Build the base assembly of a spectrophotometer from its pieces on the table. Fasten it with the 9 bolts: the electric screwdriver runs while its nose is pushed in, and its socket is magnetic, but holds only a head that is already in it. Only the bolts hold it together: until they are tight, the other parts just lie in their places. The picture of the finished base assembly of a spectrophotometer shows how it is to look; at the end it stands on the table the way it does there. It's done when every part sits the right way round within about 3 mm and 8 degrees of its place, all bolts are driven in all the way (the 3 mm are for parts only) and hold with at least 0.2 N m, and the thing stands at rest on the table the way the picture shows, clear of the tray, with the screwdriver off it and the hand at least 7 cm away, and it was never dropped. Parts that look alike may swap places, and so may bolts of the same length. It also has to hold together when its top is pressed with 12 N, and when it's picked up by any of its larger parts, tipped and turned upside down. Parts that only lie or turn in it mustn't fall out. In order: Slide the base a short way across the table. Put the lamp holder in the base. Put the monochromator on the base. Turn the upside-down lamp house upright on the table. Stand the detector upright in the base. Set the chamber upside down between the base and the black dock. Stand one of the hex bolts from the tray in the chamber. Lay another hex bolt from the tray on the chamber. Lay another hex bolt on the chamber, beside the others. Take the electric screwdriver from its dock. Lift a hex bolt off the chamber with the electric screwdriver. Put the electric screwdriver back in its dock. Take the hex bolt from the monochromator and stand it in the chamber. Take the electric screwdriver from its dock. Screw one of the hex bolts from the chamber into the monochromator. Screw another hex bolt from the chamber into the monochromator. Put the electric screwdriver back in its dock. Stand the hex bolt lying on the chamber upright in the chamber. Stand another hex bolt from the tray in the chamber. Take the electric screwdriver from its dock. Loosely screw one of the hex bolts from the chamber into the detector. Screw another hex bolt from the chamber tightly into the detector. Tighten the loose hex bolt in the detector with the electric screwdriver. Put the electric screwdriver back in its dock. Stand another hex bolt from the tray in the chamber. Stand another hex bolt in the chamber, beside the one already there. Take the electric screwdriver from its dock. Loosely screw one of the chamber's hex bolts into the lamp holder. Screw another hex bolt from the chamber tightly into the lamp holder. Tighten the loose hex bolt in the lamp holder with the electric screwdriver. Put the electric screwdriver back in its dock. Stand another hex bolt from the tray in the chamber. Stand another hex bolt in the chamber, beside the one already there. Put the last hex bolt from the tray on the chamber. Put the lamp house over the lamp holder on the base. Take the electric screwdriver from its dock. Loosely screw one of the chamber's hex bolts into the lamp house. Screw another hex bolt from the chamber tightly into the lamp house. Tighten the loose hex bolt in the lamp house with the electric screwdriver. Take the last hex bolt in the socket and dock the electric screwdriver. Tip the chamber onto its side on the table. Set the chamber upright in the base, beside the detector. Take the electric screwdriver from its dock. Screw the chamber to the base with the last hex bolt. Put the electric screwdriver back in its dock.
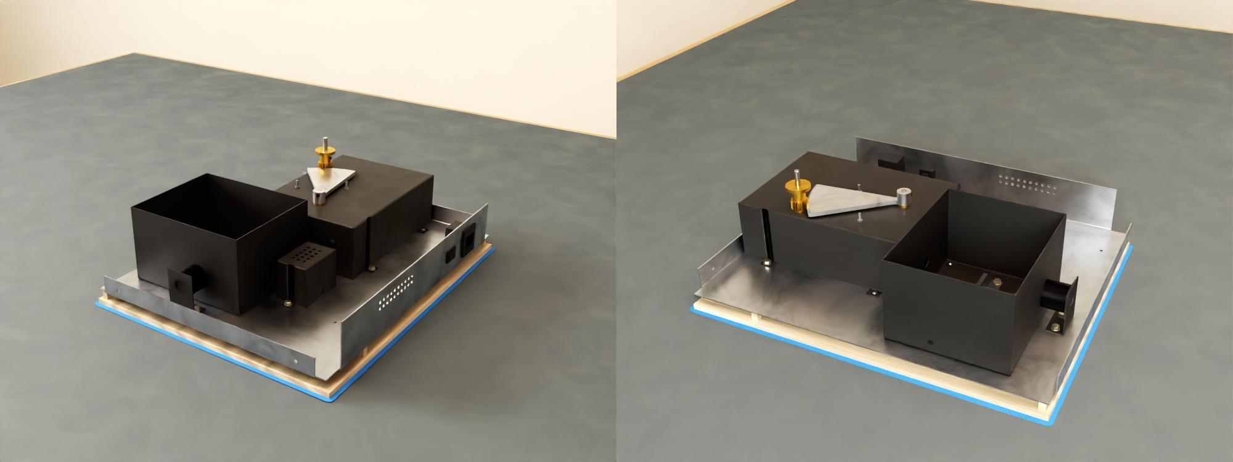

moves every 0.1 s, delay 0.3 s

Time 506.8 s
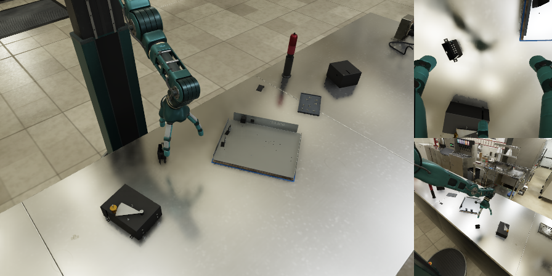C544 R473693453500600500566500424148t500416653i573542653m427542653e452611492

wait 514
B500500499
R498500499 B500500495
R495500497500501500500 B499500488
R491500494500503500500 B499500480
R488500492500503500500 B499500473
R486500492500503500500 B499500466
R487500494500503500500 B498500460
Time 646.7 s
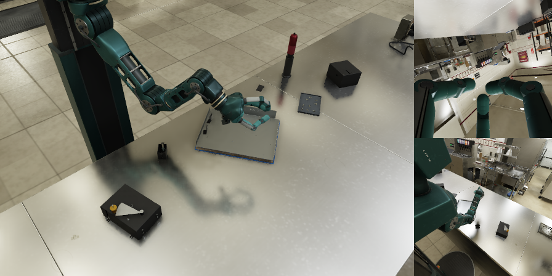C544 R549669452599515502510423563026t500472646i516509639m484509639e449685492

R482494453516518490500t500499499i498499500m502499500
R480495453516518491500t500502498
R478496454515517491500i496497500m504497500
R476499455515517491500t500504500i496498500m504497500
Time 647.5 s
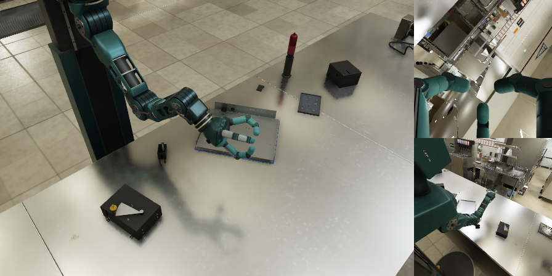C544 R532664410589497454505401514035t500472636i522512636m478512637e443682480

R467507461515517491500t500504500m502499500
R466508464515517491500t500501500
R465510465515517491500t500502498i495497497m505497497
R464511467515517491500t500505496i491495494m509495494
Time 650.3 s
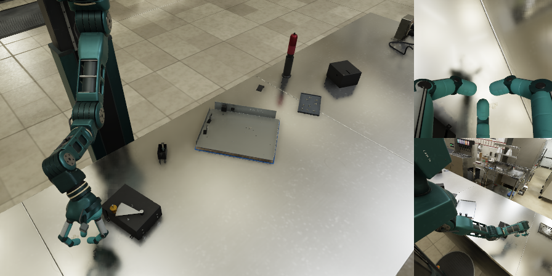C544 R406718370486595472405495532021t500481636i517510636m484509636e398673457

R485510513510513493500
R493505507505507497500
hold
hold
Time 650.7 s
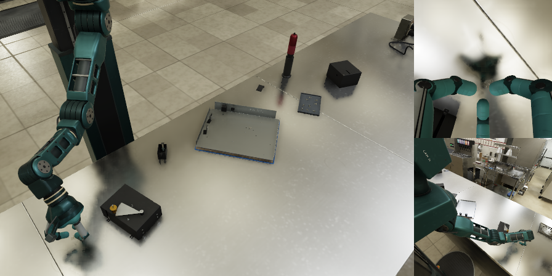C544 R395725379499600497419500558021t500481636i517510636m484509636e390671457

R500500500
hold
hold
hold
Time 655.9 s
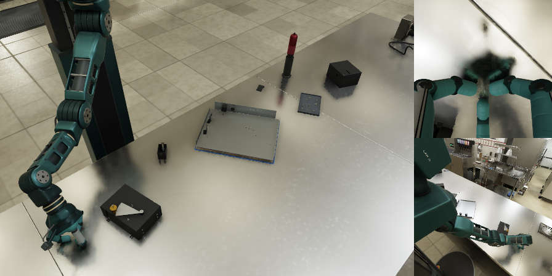C544 R394733380500600500423500564019t500483636i516509636m484509636e390671456

Rt500502500m502499499
hold
hold
Rt500501500i499499500m501499500
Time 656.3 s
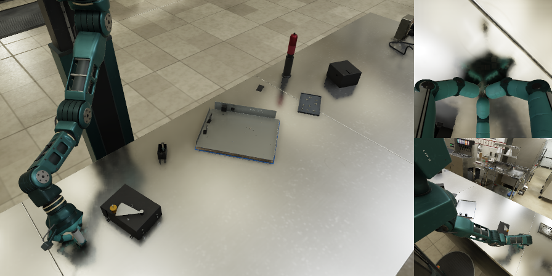C544 R394733380500600500423500564009t500486635i511506634m489506634e390671456

Rt500501500
Rt500502500
Ri499499500m502499500
hold
Rt500502500i498499500
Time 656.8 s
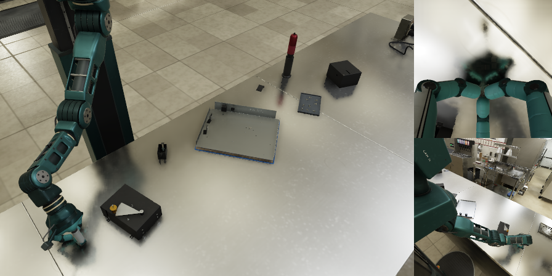C544 R394733380500600500423500564007t500487635i510506634m490506634e390671456

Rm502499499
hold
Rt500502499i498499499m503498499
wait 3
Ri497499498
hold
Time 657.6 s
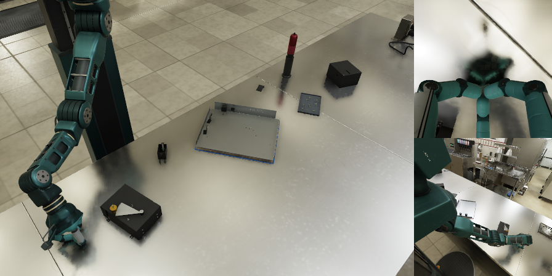C544 R395733380500600500423500564006t500488635i510506635m490506635e390671456

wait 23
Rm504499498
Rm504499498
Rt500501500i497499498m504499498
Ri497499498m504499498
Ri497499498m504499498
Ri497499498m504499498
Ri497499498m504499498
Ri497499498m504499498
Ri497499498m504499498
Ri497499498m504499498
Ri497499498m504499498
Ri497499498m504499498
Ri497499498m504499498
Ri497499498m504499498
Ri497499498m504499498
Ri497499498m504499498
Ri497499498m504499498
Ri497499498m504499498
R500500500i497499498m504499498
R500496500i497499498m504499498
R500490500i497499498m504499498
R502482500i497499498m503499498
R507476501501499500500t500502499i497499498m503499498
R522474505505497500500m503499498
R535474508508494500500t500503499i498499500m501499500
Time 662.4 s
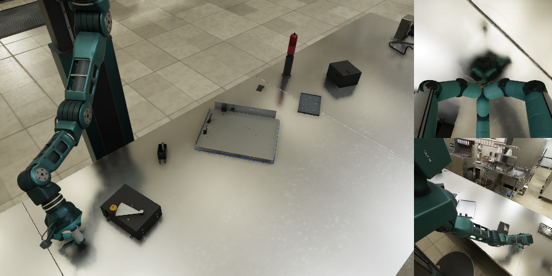C544 R395729380500600500423500564006t500488636i509505635m491505635e390672457

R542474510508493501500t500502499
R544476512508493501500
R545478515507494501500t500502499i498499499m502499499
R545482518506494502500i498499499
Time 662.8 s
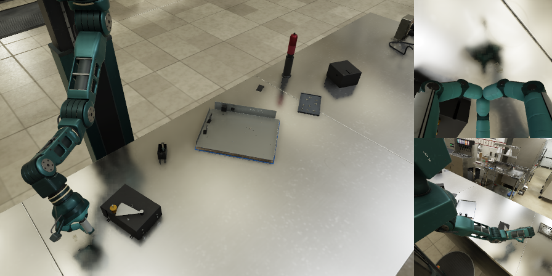C544 R408718383499600509419494558001t500491635i508505634m492505634e397667453

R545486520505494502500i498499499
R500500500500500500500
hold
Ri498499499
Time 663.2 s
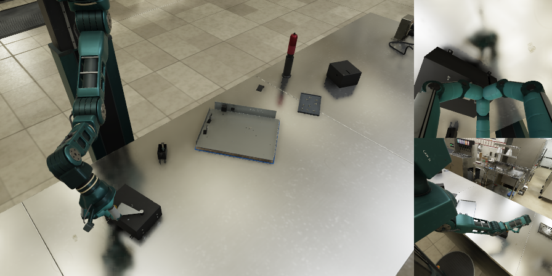C544 R427710390495598518414487549000t500492635i507504634m493504634e408665453

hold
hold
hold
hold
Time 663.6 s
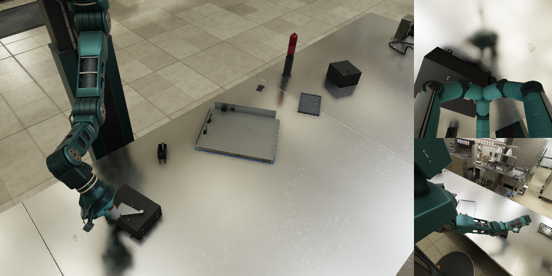C544 R422711388497599516415489551000t500492635i507504634m493504634e405665452

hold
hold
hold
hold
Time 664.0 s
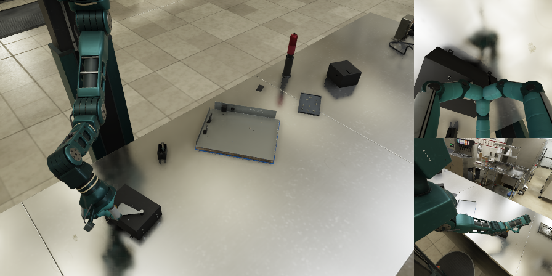C544 R422711388497599516415489551000t500492635i507504634m493504634e405665452

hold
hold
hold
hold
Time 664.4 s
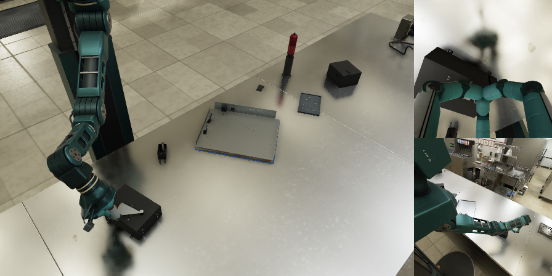C544 R422711388497599516415489551000t500492635i507504634m493504634e405665452

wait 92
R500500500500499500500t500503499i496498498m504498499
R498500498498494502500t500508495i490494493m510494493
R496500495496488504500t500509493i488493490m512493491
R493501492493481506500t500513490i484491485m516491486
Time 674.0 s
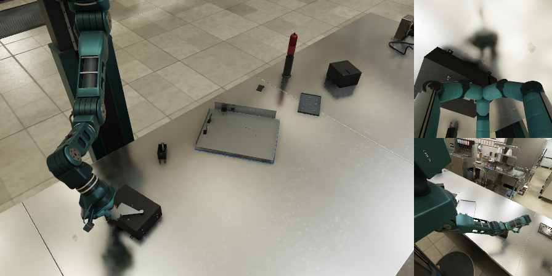C544 R422711388497599516415489551000t500492635i507504634m493504634e405665452

R491502490491475508500t500513490i483490484m517490485
R489503488490471509500t500509493i487493489m513493489
R489503487490469510500t500501498i497498497m504498497
R488503487490469510500t500495502i503502502m497502502
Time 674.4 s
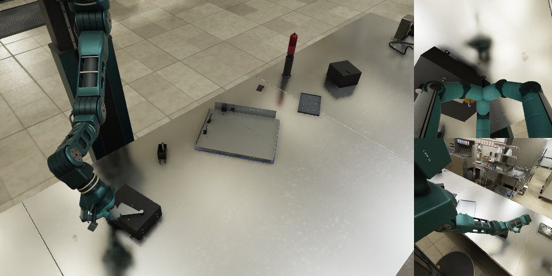C544 R419712385487599507407486533000t500493634i506504634m494504634e406664452

R489503487490468509500i504502502m496502502
R488503487491468509500t500495501i504503501m495503502
R488503488491468509500
R488504488492467508500t500497500i503502500
